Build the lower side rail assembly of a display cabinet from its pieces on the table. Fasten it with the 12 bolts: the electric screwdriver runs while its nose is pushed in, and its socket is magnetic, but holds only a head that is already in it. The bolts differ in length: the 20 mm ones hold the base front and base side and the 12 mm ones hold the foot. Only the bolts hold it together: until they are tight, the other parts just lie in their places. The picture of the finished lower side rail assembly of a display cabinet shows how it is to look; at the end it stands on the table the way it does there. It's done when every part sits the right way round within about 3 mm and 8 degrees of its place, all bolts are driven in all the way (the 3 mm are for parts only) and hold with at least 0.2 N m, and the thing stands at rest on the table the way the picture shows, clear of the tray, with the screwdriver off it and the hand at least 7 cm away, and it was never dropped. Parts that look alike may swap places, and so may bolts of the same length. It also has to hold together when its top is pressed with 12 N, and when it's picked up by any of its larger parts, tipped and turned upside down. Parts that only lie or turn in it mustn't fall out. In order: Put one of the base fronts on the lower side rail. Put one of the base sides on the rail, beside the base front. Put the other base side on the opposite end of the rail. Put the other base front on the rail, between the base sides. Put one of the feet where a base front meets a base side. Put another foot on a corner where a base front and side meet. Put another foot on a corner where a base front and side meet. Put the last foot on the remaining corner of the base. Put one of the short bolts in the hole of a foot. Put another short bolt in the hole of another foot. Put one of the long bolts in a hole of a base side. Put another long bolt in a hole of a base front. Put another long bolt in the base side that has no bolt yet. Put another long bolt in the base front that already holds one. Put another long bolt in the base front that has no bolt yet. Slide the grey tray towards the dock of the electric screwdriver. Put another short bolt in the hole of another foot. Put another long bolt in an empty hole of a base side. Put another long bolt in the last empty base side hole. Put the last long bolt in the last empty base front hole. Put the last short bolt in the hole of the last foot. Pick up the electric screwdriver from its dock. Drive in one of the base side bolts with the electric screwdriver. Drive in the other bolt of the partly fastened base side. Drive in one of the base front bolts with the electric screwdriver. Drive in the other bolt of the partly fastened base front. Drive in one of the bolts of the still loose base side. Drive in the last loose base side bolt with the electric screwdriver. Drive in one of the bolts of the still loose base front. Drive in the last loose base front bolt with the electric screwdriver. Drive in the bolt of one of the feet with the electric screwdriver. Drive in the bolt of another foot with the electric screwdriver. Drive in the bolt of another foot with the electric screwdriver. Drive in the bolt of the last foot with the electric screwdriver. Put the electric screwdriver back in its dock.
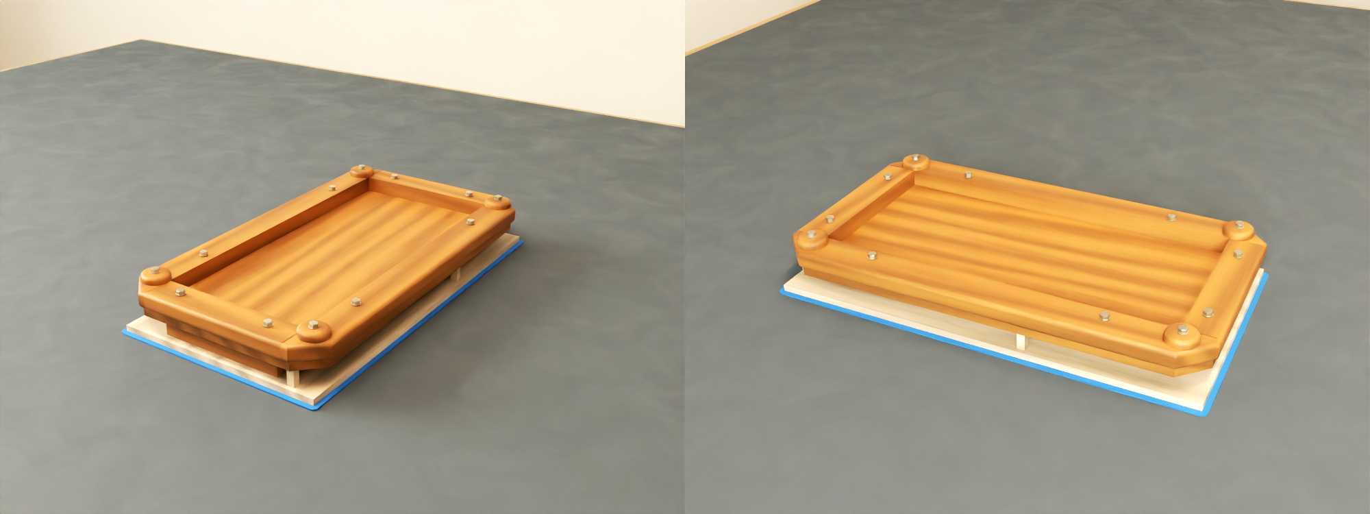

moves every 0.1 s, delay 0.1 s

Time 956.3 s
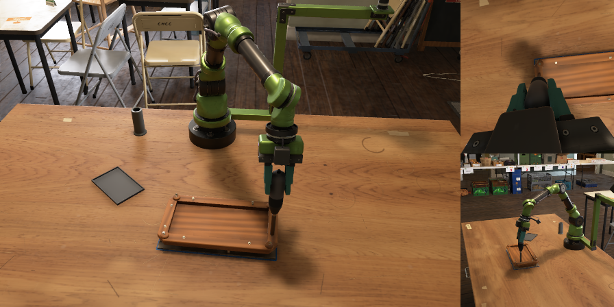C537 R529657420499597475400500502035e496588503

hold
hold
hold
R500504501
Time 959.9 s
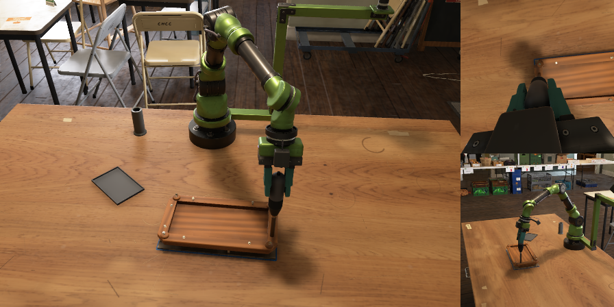C537 R529658420499597475400500502035e496588503

hold
hold
R500505501
R500504501
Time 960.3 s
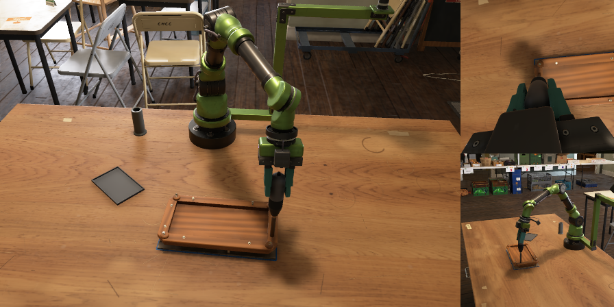C537 R529658420499597475400500502035e496588503

hold
hold
hold
hold
hold
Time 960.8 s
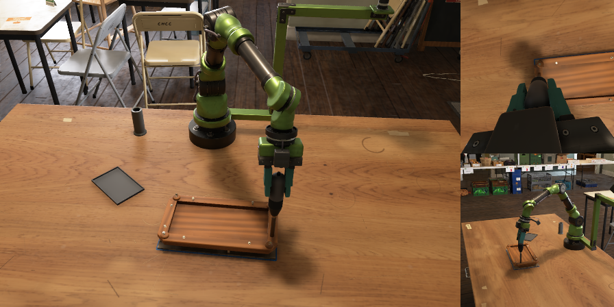C537 R529658420499597475400500502035e496588503

hold
hold
hold
hold
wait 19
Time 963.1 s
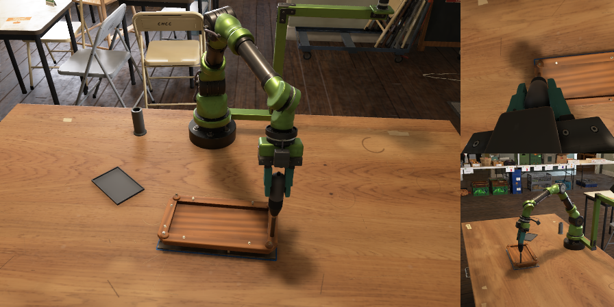C537 R529658420499597475400500502035e496588503

hold
hold
hold
hold
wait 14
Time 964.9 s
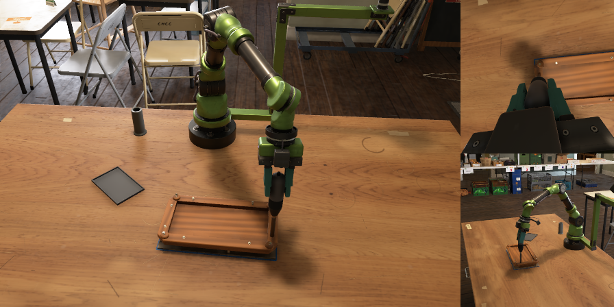C537 R529658420499597475400500502035e496588503

hold
hold
hold
hold
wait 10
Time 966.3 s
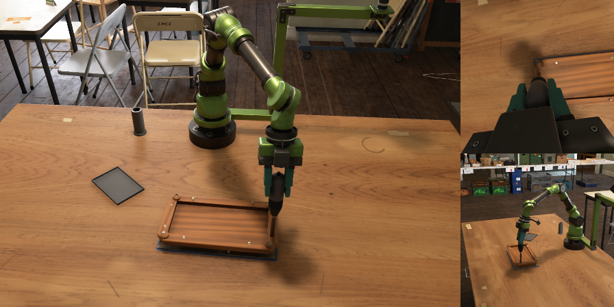C537 R529658420499597475400500502035e496588503

hold
hold
hold
hold
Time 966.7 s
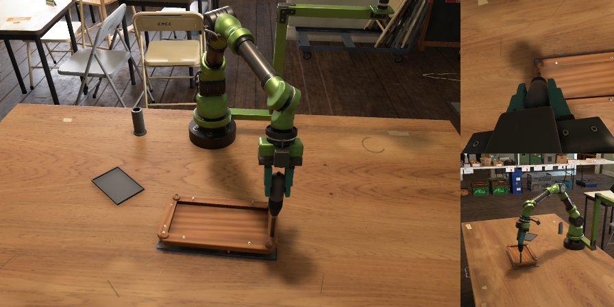C537 R529658420499597475400500503035e496588503

hold
R500502500
R500499499
R500497499
R501494500
R501488501
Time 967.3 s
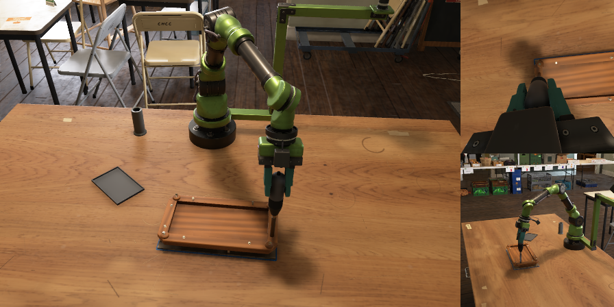C537 R529658420500597476400500503035e496588502

R501482504
R501484514500498500500
R503487527500497500500
R504492533500497500500
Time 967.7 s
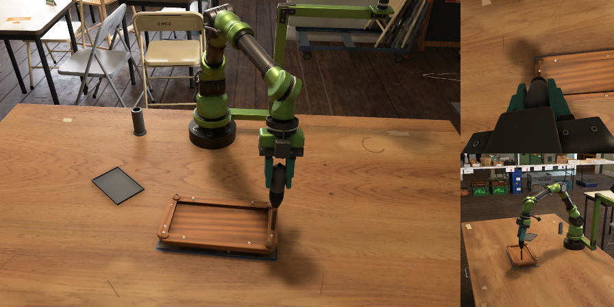C537 R530652424500597476400500500035e495584509

R504495533500496500500
R504496527501497500500
R503497517
R501499509501499500500
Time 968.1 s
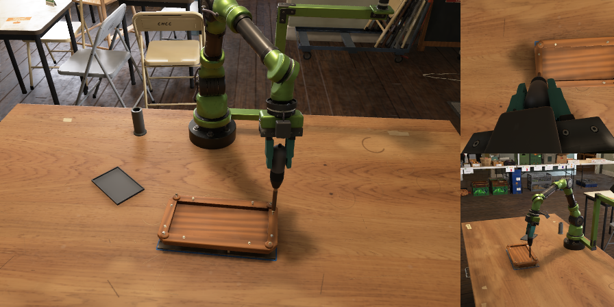C537 R531650437501597476400501496035e493580518

R500500504
R500500501
R500500500
hold
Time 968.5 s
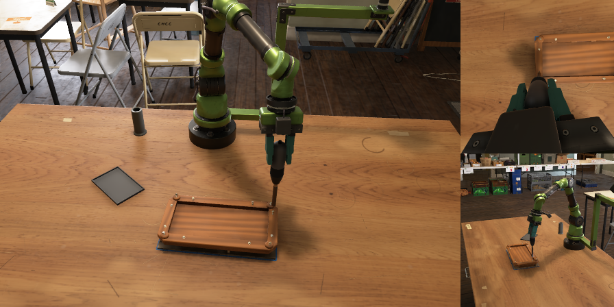C537 R532650439502597477400501495035e493579519

hold
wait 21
R500501500
R501503500
R501506500
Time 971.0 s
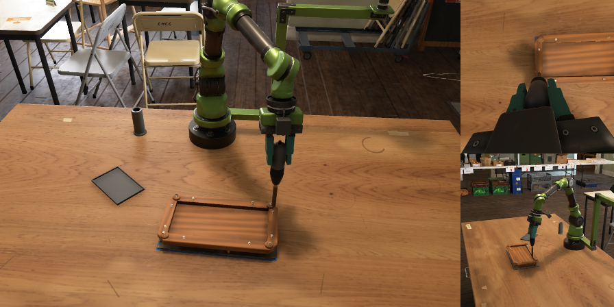C537 R531651439502597477400501495035e493580519

R500507501
R500507501
R500505500
R500504500
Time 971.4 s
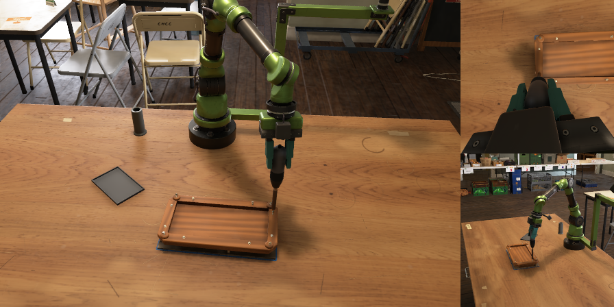C537 R532653439502597477400501495035e493580518

R500502500
R500501500
hold
hold
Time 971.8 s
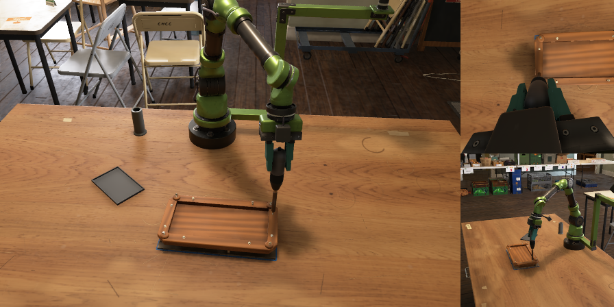C537 R532655439502597477400501495035e493580518

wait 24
R500500500
R500501500
R499501500
hold
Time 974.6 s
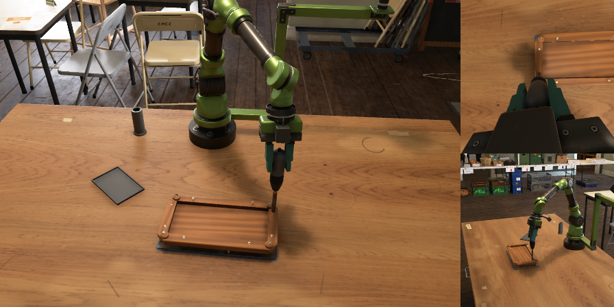C537 R532656439502597476400500495035e493580518

R500500500
R500501499
hold
hold
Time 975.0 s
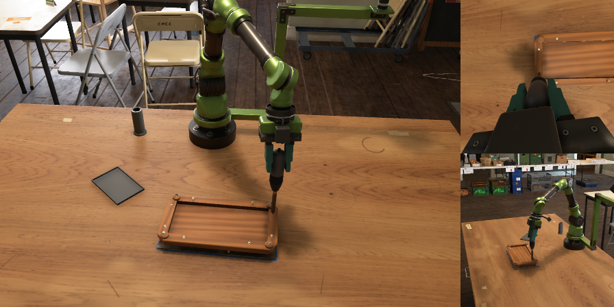C537 R531656439501597477400500495035e493580517

R500502501
R500504501
R500504501500500500500
R500505501
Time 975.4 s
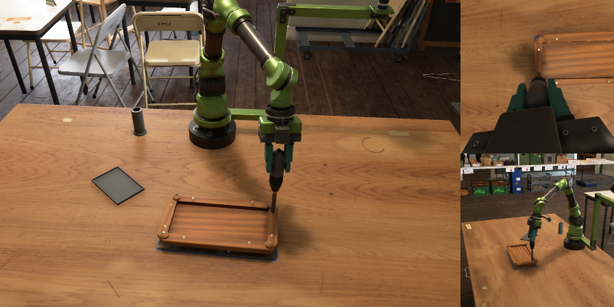C537 R531656439501597476400500495035e493580518

R499506501
hold
R500503501
R500503501
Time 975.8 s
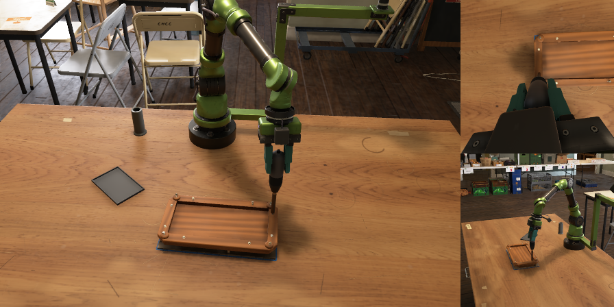C537 R531657439502597476400501495035e493580518

hold
hold
R500504500
hold
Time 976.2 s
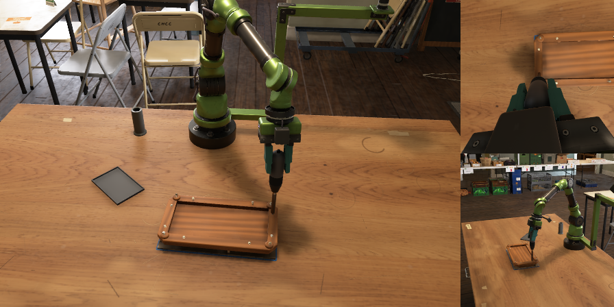C537 R531657439502597476400501495035e493580518

hold
hold
hold
hold
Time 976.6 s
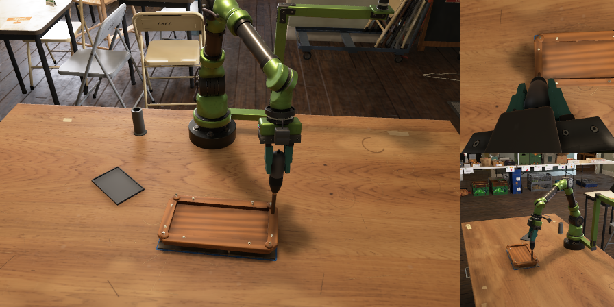C537 R531657439502597476400500495035e493580518

hold
R500504501
hold
hold
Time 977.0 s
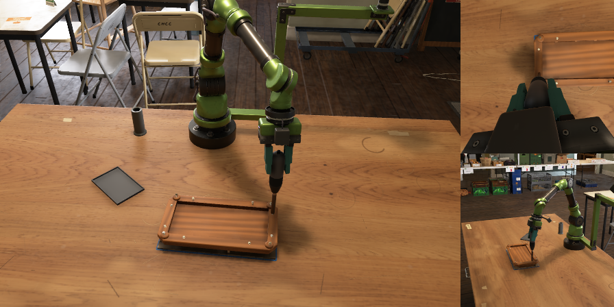C537 R531657439501597476400500495035e493580518

hold
hold
hold
R500504500
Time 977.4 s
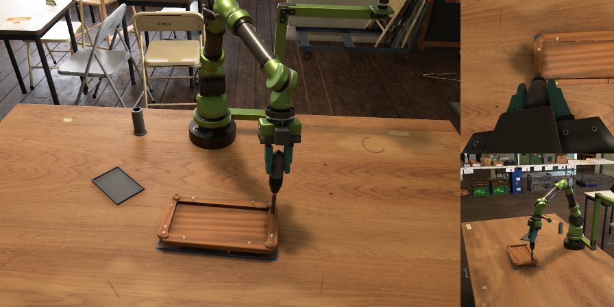C537 R531657439501597476400500495035e493580518

hold
hold
hold
hold
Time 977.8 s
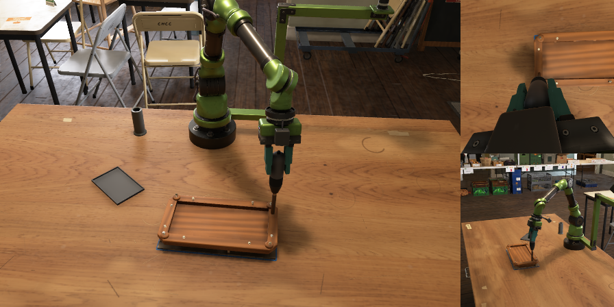C537 R531658439501597476400500495035e493580517

R499504501
hold
hold
hold
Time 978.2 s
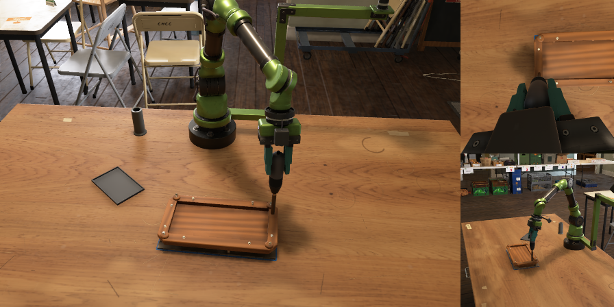C537 R531658439502597476400501495035e493580518

R500504500
hold
hold
hold
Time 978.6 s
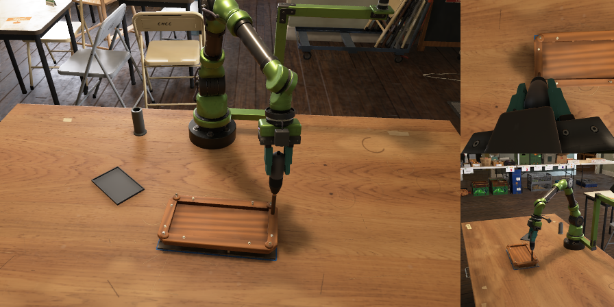C537 R531658439502597476400500495035e493580517

hold
hold
hold
hold
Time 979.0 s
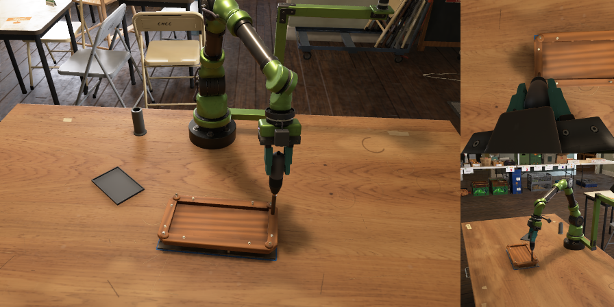C537 R531658439502597476400500495035e493580517

R500504501
hold
hold
hold
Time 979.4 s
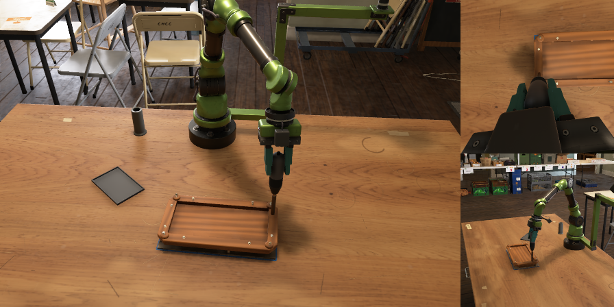C537 R531658439501597476400500495035e493580517

hold
hold
R500504501
hold
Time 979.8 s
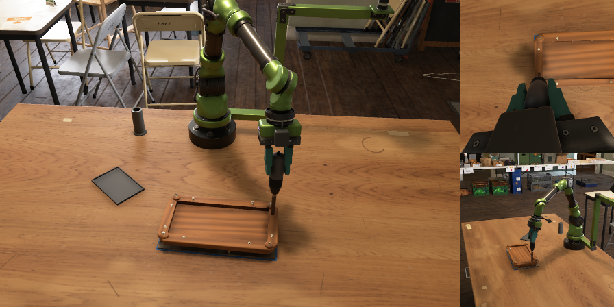C537 R531658439502597476400500495035e493580517

R500504500
hold
hold
hold
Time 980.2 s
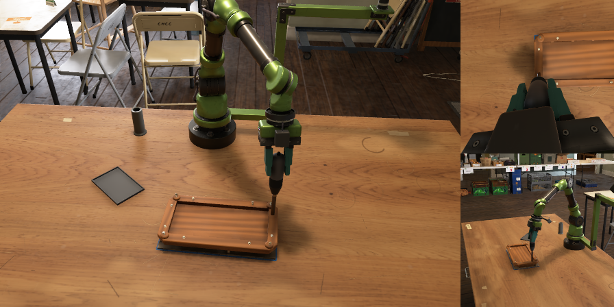C537 R531659439501597476400500495035e494580517

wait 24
R499503501
R500500500
R500497499
R500495499
